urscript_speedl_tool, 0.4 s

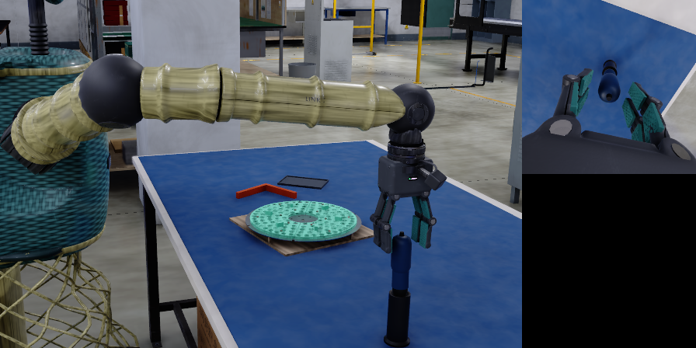R 252 442 1138, 2 100 1, -96 2 -28, 62. Base. Camera 646, 0 27 96, 100 0 0

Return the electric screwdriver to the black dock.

speedl(in_tool([0.002, -0.001, -0.140, 0.00, 0.00, 0.00]), a=5)
rq_move(112)
set_base([0.000, 0.000, 0.000])
